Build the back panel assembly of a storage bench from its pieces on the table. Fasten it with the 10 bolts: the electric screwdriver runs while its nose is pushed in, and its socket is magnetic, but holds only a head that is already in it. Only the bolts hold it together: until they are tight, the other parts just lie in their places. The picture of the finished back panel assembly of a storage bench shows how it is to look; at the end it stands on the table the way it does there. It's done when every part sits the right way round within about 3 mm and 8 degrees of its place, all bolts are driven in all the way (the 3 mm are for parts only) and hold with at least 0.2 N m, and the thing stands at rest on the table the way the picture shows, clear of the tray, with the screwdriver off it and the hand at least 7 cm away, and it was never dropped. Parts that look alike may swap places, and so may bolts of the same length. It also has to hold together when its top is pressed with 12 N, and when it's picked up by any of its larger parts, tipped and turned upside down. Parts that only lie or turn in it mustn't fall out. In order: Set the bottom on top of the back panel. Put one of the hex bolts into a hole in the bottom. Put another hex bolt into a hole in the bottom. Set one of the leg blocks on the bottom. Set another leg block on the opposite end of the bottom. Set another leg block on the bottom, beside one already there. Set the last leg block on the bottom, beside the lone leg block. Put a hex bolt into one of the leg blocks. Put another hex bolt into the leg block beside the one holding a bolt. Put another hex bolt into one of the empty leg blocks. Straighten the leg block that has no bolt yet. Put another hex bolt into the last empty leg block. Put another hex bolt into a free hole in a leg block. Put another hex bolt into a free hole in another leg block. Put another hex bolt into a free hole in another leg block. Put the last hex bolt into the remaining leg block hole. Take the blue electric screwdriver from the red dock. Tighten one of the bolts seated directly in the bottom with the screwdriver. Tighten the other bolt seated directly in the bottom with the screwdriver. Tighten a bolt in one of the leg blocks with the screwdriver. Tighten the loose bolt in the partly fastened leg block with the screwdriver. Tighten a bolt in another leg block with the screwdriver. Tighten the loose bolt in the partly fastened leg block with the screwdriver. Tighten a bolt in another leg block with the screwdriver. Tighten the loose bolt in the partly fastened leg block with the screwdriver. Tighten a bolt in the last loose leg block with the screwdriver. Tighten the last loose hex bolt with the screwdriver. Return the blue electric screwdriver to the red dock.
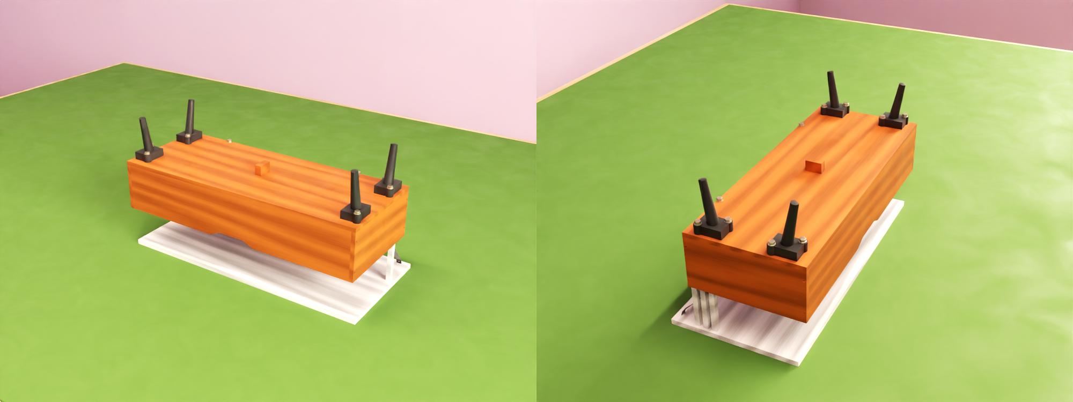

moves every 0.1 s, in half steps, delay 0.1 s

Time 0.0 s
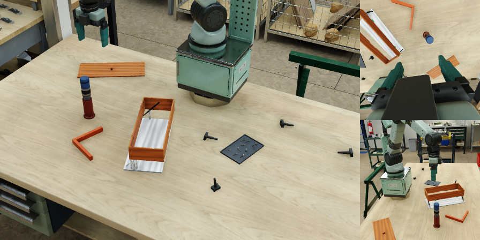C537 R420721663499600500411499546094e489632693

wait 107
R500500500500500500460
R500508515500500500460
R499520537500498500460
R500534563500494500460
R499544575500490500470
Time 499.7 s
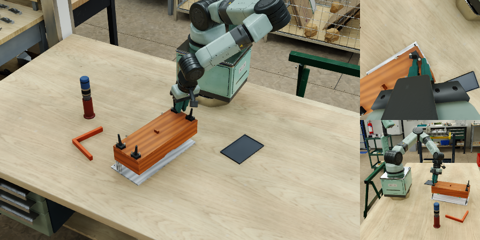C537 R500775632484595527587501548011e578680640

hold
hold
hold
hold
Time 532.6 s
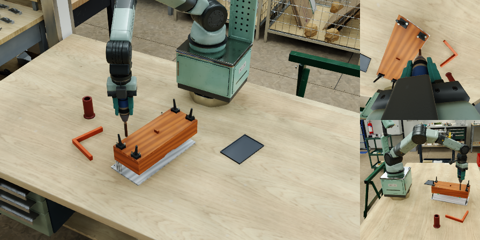C537 R453752594500600499400500496037e464662669

hold
hold
R499508502
hold
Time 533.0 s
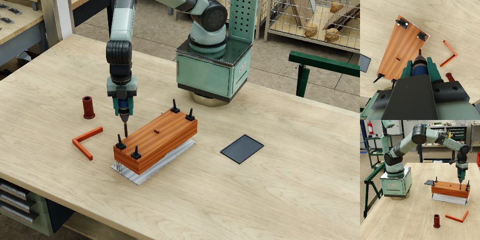C537 R453752594500600499400500496037e464662669

hold
hold
hold
R499508502
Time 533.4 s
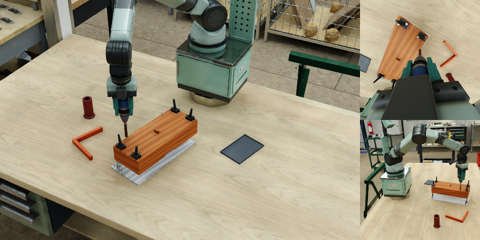C537 R453752594500600499400500496037e463662669

hold
hold
hold
hold
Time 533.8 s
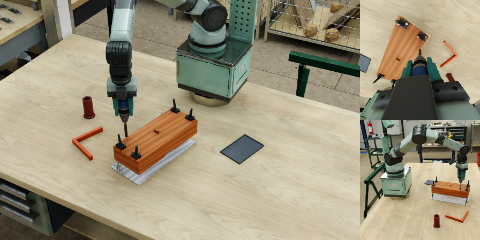C537 R453752594500600499400500496037e463662669

R499508502
hold
hold
R499508502
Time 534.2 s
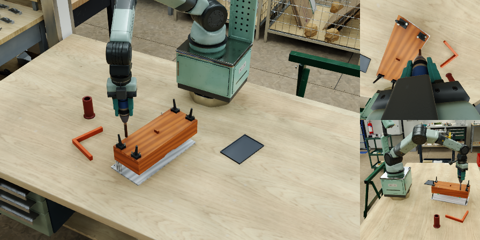C537 R453753594500600499400500496037e463662669

hold
hold
R499508502
hold
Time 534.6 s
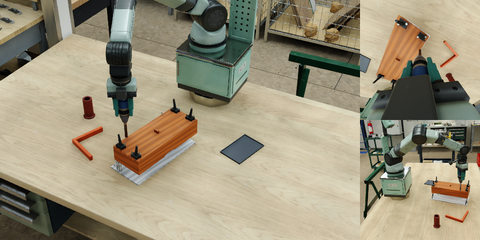C537 R453753594500600499400500496037e463662669

hold
hold
R501508502
hold
